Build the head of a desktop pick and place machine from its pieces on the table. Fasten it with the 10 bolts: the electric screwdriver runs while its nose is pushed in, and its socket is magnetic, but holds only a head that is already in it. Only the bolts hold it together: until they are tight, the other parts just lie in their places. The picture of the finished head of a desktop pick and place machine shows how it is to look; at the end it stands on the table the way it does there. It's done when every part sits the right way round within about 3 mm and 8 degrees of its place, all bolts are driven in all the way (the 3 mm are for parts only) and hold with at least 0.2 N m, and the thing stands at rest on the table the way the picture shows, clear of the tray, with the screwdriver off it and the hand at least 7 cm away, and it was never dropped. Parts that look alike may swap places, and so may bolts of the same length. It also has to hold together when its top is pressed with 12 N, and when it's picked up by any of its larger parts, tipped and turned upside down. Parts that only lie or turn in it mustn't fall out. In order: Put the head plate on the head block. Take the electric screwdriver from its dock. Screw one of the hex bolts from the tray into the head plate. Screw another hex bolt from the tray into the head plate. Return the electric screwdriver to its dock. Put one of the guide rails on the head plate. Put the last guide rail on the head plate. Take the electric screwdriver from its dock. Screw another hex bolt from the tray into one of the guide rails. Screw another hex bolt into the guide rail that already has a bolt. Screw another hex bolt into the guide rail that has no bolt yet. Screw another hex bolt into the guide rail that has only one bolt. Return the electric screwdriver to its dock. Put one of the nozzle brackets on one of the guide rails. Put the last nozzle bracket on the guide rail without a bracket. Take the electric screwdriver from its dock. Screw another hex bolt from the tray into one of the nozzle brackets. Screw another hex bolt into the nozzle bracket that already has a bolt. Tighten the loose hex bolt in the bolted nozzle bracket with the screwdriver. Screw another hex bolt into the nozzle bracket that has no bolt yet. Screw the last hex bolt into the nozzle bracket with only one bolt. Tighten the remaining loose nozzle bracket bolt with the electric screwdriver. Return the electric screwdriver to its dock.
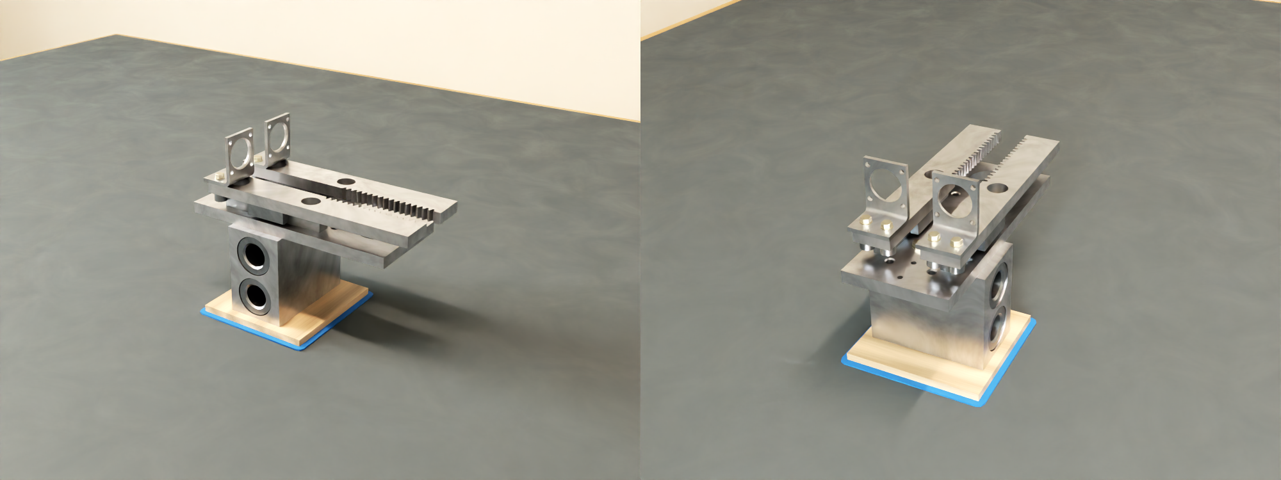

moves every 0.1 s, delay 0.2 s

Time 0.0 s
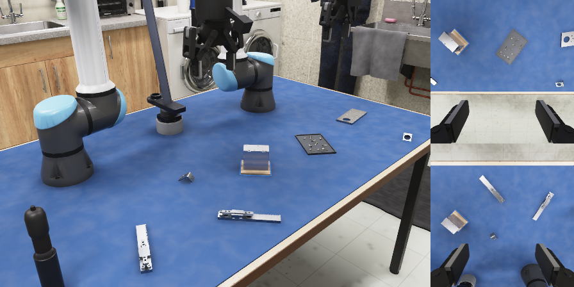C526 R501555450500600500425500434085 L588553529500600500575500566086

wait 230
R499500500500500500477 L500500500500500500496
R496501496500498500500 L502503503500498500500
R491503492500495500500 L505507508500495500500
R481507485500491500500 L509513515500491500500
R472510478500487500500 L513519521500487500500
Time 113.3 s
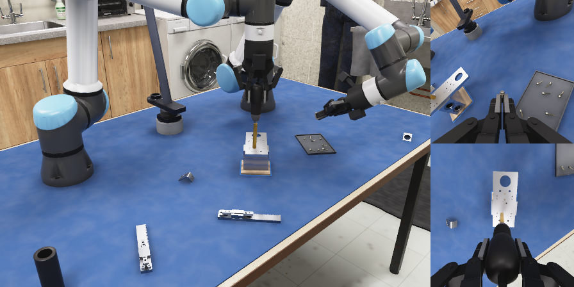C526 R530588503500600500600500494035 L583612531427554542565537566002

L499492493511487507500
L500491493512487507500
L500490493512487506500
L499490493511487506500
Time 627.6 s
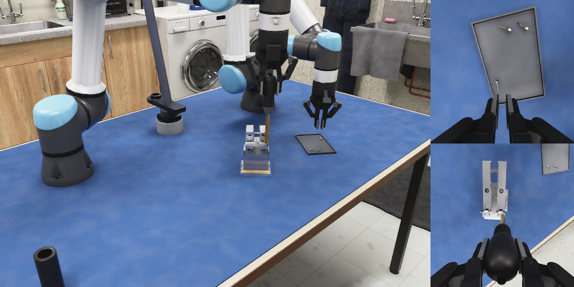C526 R537580497499600504600501494035 L592632558500600500401500513010

hold
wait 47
R500502500
R500503500
R500504500
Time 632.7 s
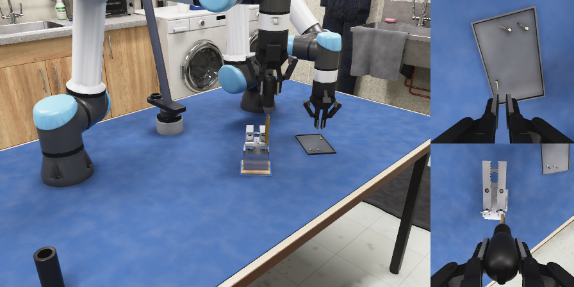C526 R537580497499600504600501494035 L592632558500600500401500513010

hold
R500503500
hold
R500503500
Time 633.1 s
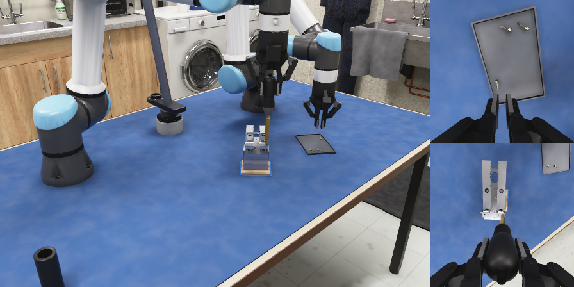C526 R537580497499600504600501494035 L592632558500600500401500513010

hold
R500503500
hold
R500503500
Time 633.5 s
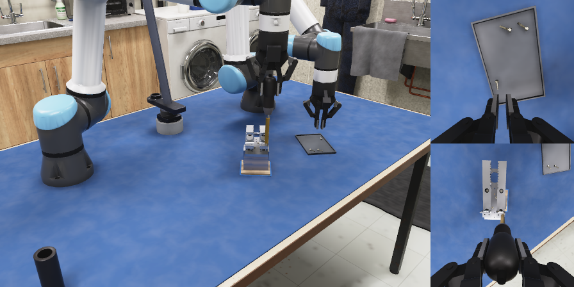C526 R537580497499600504600501494035 L592632558500600500401500513010

hold
R500504500
hold
hold
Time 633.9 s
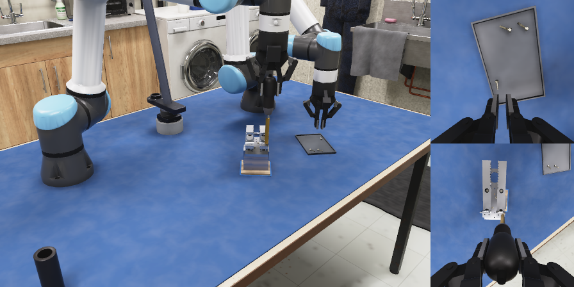C526 R537581497499600504600501494035 L592632558500600500401500513010

hold
hold
hold
hold
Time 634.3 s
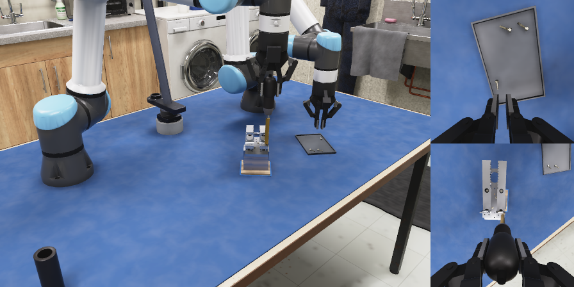C526 R537581497499600504600501494035 L592632558500600500401500513010

hold
hold
hold
hold
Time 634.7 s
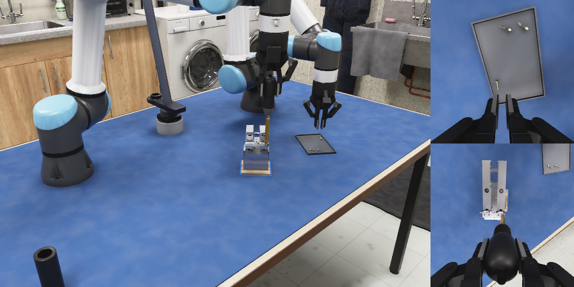C526 R537581497499600504600501494035 L592632558500600500401500513010

hold
hold
hold
hold
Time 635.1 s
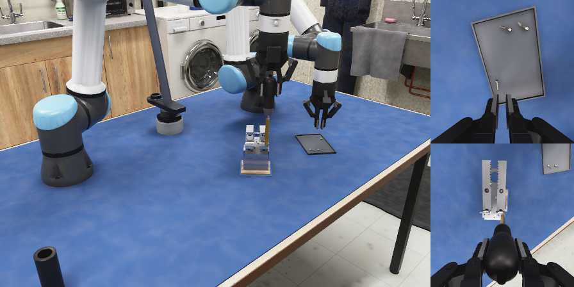C526 R537581497499600504600501494035 L592632558500600500401500513010

hold
hold
hold
hold
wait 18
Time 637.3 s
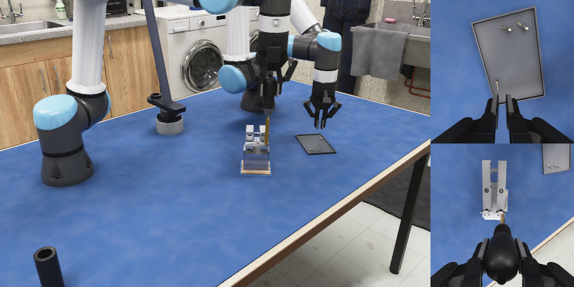C526 R537581497499600504600501494035 L592632558500600500401500513010

hold
hold
hold
hold
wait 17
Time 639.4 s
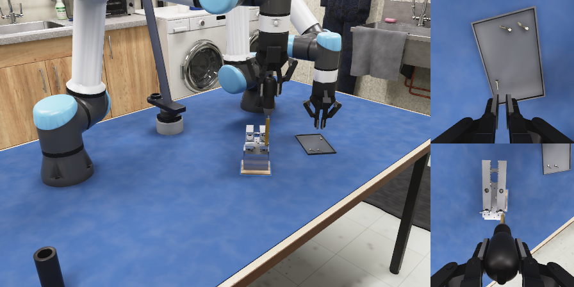C526 R537581497499600504600501494035 L592632558500600500401500513010

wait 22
L500500500500501500500
L500500499500504500500
L500499497500508500500
L499499495500512501500
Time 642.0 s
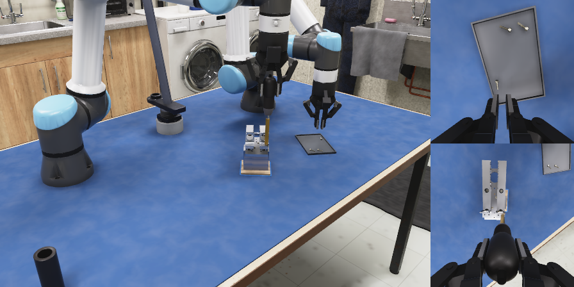C526 R537581497499600504600501494035 L592632558500600500401500514010

L499499493500515501500
L499500492500516500500
L499500492500517500500
L499499493500517500500
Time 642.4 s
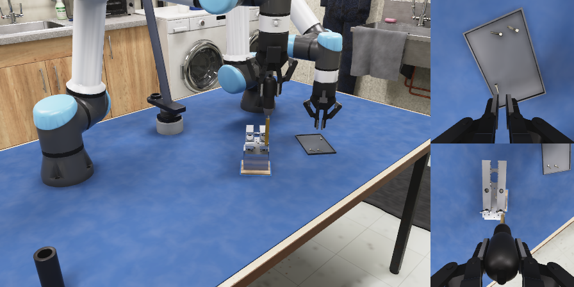C526 R537581497499600504600501494035 L591632555499600500406499533010

L499499493500517500500
L499500492500517500500
L499500492500517500500
L499499492500518500500
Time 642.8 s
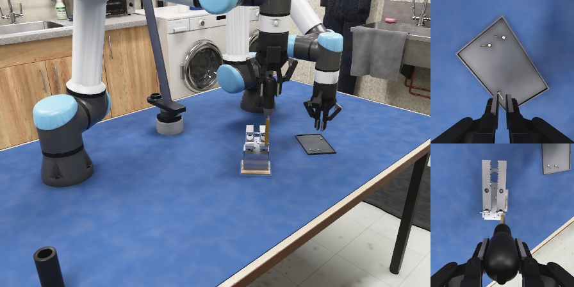C526 R537581497499600504600501494035 L591631552500600500417499556010

L499499492499517500500
L499499493499517500500
L498499493500517500500
L498499493500517500500
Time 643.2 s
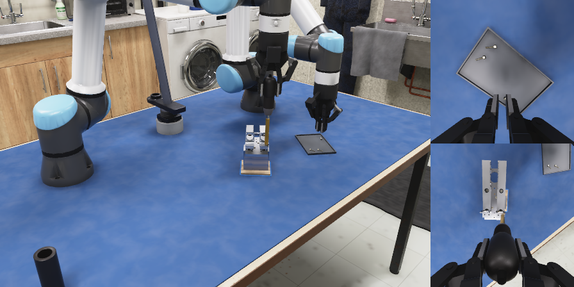C526 R537581497499600504600501494035 L590631549500600500435500576010

L499500492500517501500
L499499492500517501500
L499499492500517500500
L499500492500517500500
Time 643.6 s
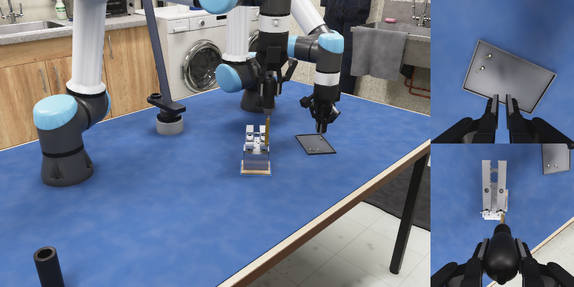C526 R537581497499600504600501494035 L590631545499600500457499590010

L499500493500517500500
L499499492500517500500
L499499492500517500500
L499499493500517500500
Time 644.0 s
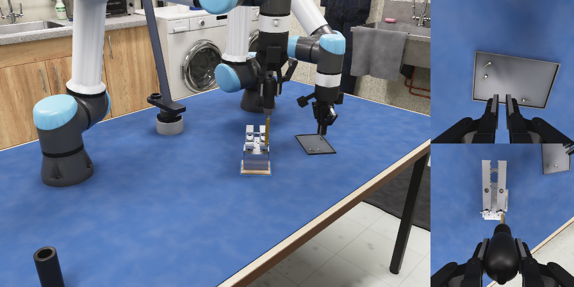C526 R537581497499600504600501494035 L589630542500600501482499598010

L499499492499517500500
L498499492499517500500
L498500493500517500500
L499500493500517500500
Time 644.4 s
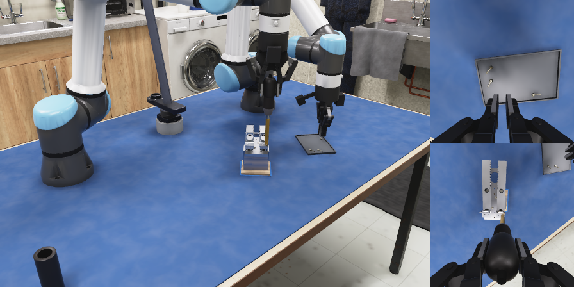C526 R537581497499600504600501494035 L589630538500600500508500600010

L500500492500517500500
L500500493500516500500
L499503495500513500500
L498506496500510500500
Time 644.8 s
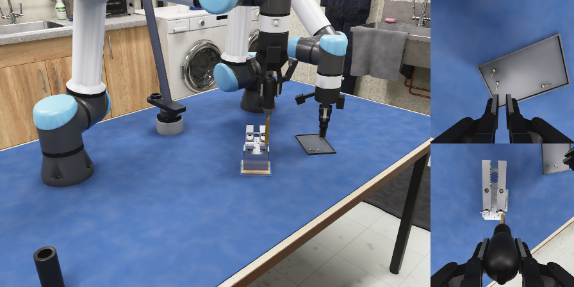C526 R537581497499600504600501494035 L588630535500600500534499594010

L499509497500506500500
L500512499
L500511500
L500507500
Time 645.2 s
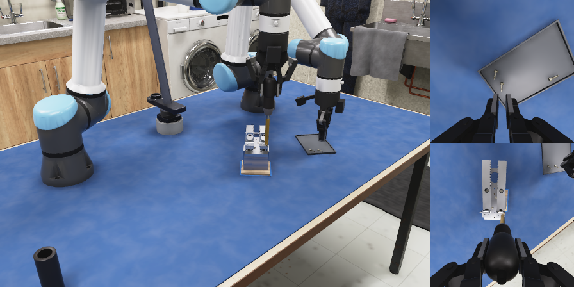C526 R537581497499600504600501494035 L588633534500600501546499589010

L500504500
hold
hold
hold
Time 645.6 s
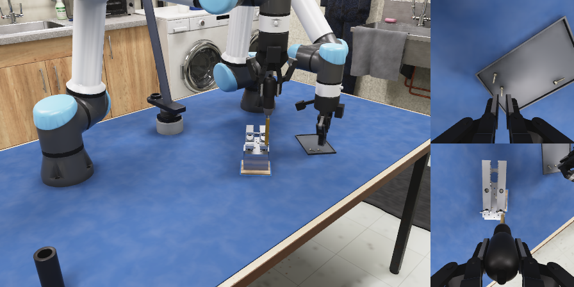C526 R537581497499600504600501494035 L588636534500600501546499589010

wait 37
L500501500
L498504501
L496507502500501500500
L496510502
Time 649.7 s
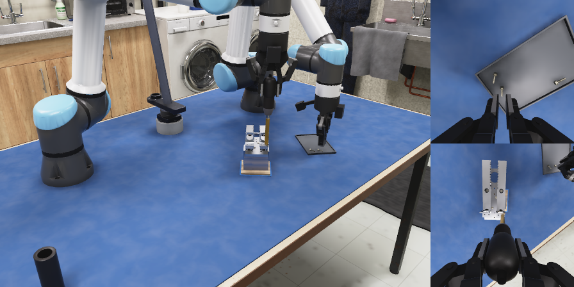C526 R537581497499600504600501494035 L588637534500600501546499589010

L497510502
L498507501
L499504500
L500502500
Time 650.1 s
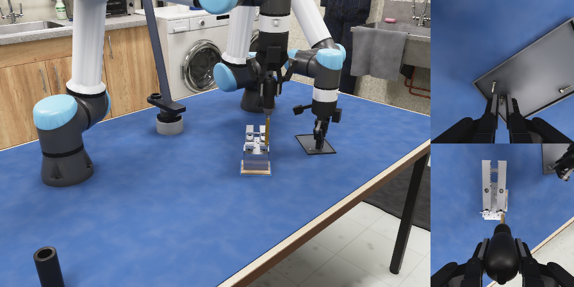C526 R537581497499600504600501494035 L586641535500600501547499588010

hold
hold
hold
hold
